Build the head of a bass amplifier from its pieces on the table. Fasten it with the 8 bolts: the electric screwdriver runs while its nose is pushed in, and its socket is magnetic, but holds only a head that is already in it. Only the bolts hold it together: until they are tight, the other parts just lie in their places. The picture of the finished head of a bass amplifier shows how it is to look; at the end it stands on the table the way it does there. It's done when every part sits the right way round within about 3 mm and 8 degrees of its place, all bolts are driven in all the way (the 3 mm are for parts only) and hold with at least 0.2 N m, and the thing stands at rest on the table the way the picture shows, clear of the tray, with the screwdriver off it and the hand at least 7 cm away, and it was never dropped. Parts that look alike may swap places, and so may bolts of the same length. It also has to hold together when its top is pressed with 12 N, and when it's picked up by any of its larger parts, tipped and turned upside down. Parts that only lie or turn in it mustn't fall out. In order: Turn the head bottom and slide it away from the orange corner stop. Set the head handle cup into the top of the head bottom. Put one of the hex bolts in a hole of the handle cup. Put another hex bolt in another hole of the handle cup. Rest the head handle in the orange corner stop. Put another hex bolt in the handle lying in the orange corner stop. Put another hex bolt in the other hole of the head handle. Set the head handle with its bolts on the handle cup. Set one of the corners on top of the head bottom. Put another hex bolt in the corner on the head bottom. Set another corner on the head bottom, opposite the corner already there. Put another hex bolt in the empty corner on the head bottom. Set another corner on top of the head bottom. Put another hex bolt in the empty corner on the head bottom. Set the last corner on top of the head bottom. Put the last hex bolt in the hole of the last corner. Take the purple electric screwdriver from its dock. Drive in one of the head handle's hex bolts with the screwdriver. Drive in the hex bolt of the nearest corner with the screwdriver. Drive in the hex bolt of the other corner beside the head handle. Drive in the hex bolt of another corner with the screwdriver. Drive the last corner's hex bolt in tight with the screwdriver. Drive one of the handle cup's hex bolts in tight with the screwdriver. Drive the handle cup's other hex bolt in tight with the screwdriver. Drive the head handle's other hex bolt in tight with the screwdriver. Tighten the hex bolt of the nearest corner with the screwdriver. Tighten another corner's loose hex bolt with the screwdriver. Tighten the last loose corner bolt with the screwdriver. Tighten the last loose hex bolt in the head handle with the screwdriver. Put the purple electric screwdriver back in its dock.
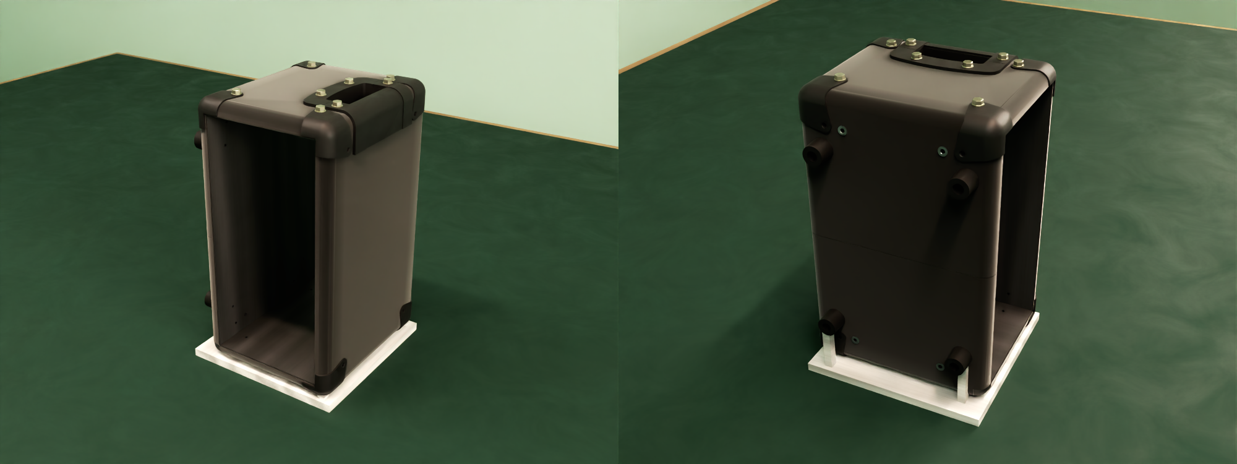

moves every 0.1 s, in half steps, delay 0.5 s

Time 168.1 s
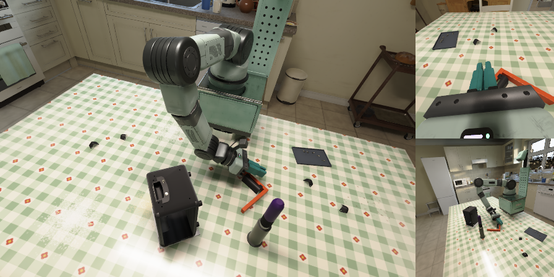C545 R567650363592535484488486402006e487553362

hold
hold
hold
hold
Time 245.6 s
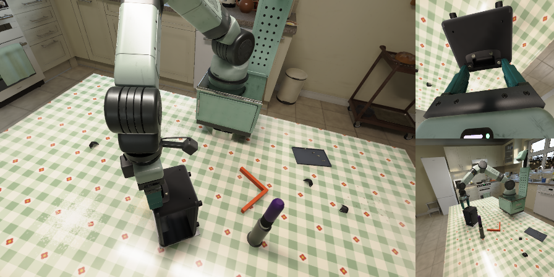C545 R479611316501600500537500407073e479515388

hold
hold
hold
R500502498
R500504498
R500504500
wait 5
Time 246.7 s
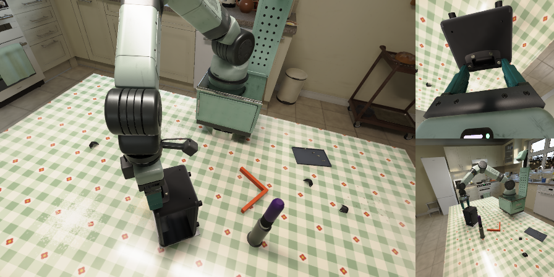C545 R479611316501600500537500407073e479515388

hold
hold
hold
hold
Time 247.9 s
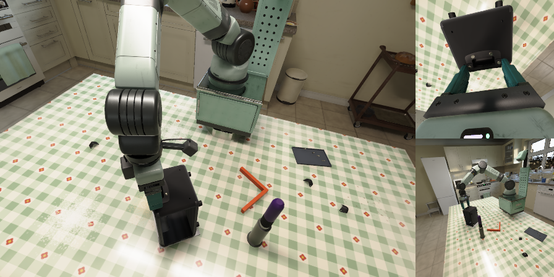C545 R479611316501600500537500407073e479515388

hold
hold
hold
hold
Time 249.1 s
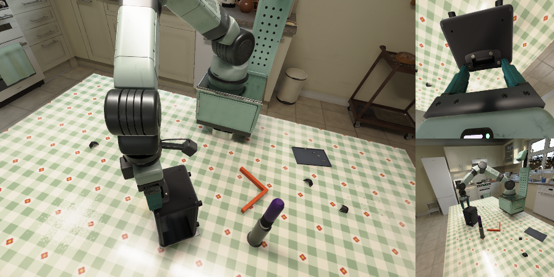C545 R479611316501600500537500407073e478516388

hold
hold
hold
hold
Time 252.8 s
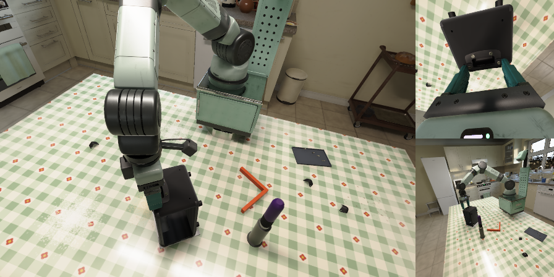C545 R479611316501600500537500407073e478516388

hold
hold
hold
hold
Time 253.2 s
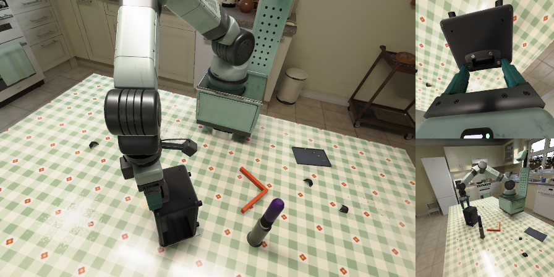C545 R479611316501600500537500407073e478516388

hold
hold
hold
hold
hold
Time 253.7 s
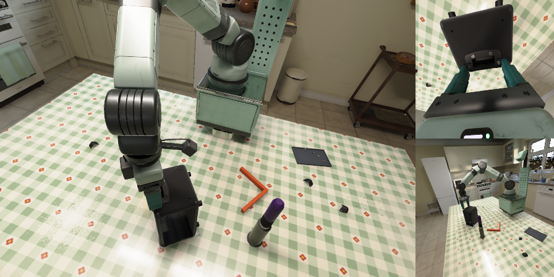C545 R479611316501600500537500407073e478516388

hold
hold
hold
hold
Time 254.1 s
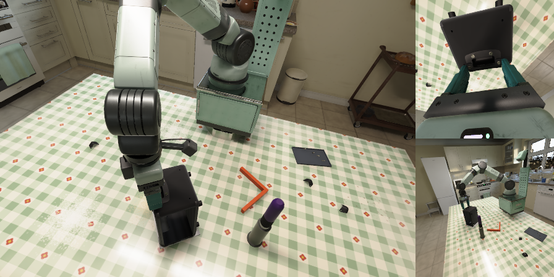C545 R479611316501600500537500407073e478516388

R500502500
R502504500
R502506500
hold
hold
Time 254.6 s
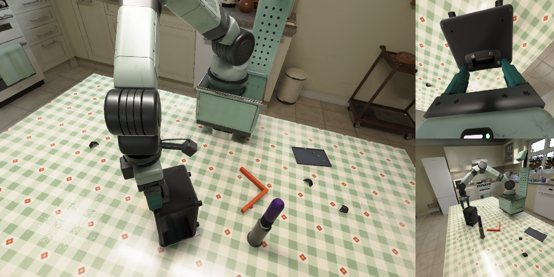C545 R479611316501600500537500407073e478516388

hold
hold
hold
hold
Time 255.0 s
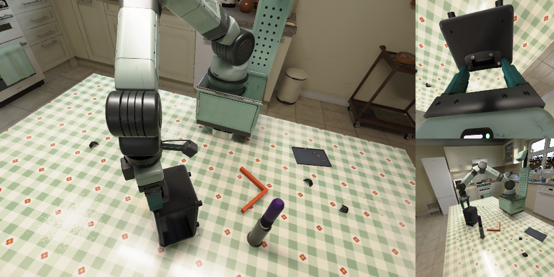C545 R479612316501600500537500407073e478516388

hold
hold
hold
R500502500
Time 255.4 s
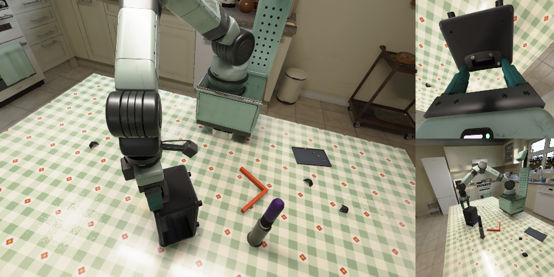C545 R479612316501600500537500407073e478516388

hold
hold
hold
hold
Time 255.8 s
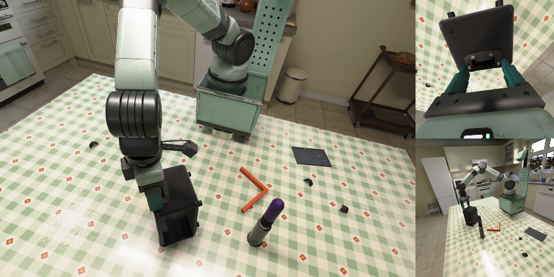C545 R479612316501600500537500407073e478516388

hold
hold
hold
R500502500500500500508
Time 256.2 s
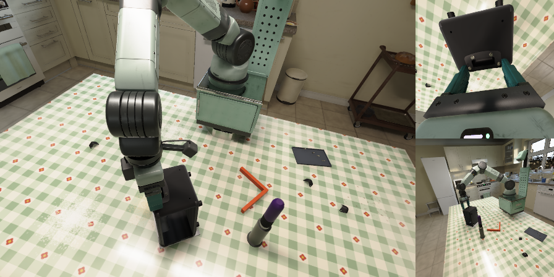C545 R479612316501600500537500407073e478516388

hold
hold
hold
hold
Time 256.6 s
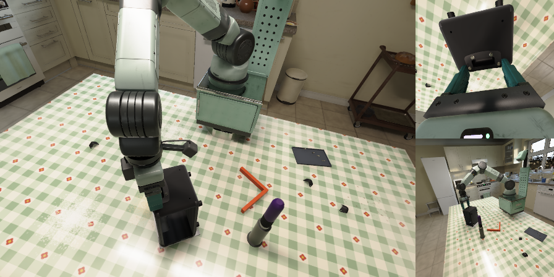C545 R479612316501600500537500407073e478516388

hold
hold
hold
hold
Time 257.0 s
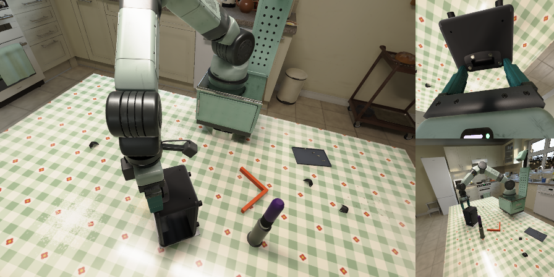C545 R479612316501600500537499407081e477516388

hold
hold
hold
hold
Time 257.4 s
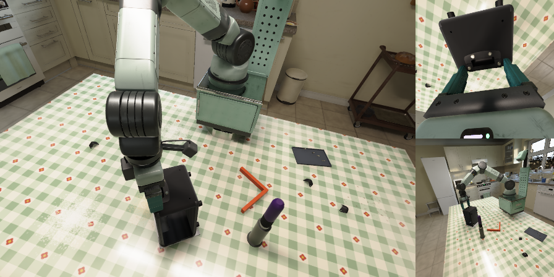C545 R479612316501600500537499407081e477516388

hold
hold
hold
hold
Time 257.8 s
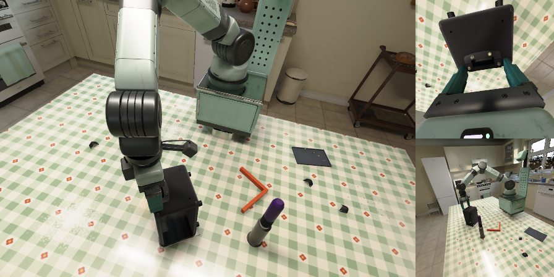C545 R479612316501600500537499407081e477516388

hold
hold
hold
hold
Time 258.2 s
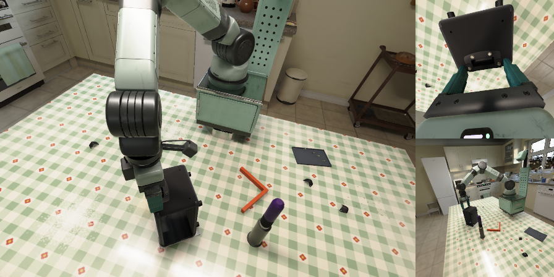C545 R479612316501600500537499407081e477516388

hold
hold
hold
hold
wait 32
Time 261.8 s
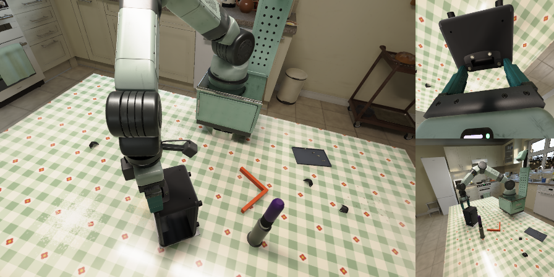C545 R479612316501600500537499407081e477516388

hold
hold
hold
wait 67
R500496500
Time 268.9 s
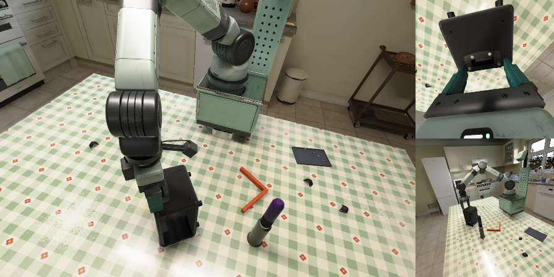C545 R479612316501600500537499407081e477516388

R500482500
R504468499
R512458498
R531454494500500500497
R562454488500498500507
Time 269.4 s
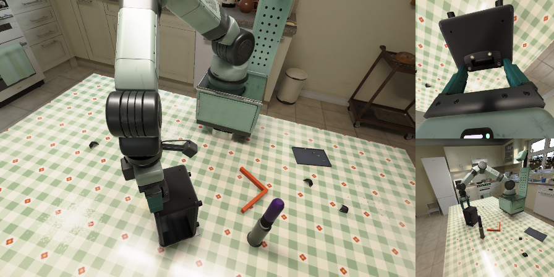C545 R479612316501600500537499407081e477516388

R587458485500496502490
R594468488500496502495
R602472493500496502492
R601482499
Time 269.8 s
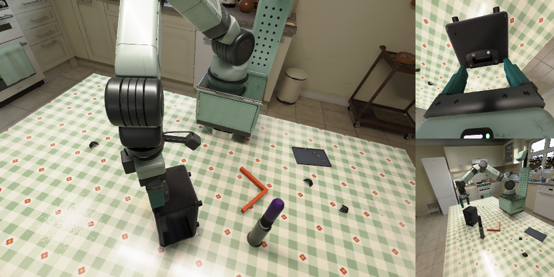C545 R481605315501600500537499407081e479514390

R607486500500498500493
R604490503500496500500e550482486
R606492510498496500496
R600500519
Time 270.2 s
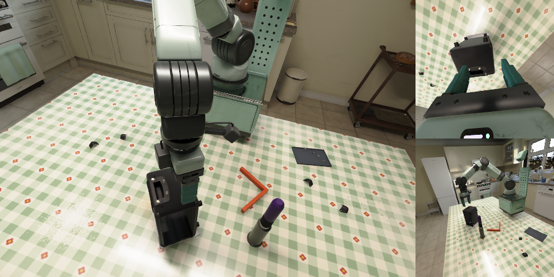C545 R499597313500600500539500408071e487509388

R598506523500498502495
R599510527500496502500
R599512529500496500496
R601514531498496500500
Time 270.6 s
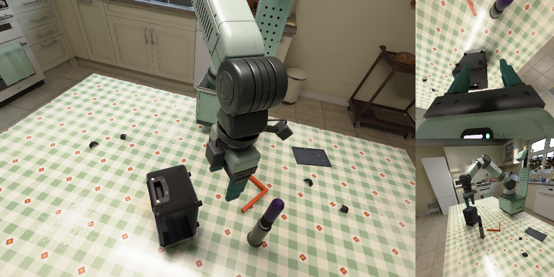C545 R522594313499600499541500409061e497505385

R597516533498496502496
R596520539
R592524540500498500500
R589530542500496500500
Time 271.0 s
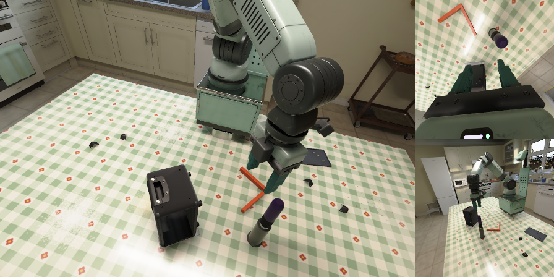C545 R543596318498600499543500410052e506502383

R585534543e556506487
R584540549500496500500
R580542551500496502503
R574544550
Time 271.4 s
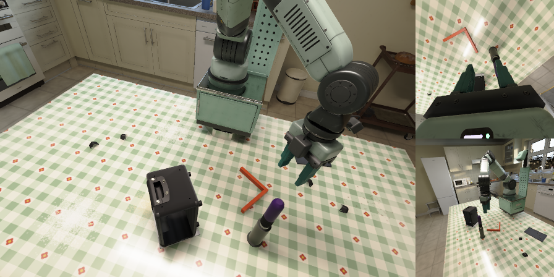C545 R564600326497600498545499411048e517501381

R570546549500496500500
R568552551498496500497
R566560551
R566566551500496502500
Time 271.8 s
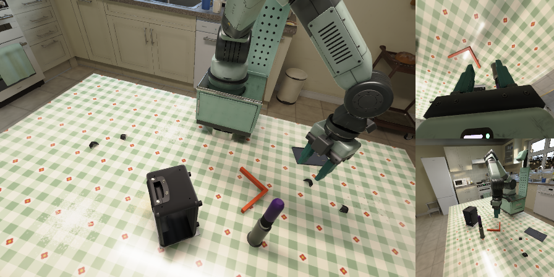C545 R582607336497600497547499412048e529503378

R562570550
R558572550500496500500
R548576547498496500500e575540498
R542586546
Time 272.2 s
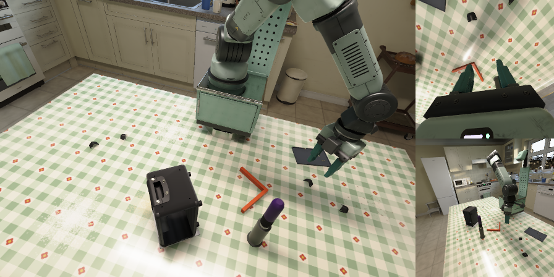C545 R597618347496600496549499413051e541507374

R535590541500498500500
R524590529500498502500
R516578518
R509556511498498500500
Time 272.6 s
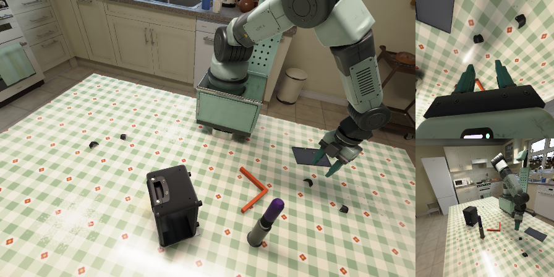C545 R610633357495600497552500414046e556515371

R503530504
R500514502
hold
hold
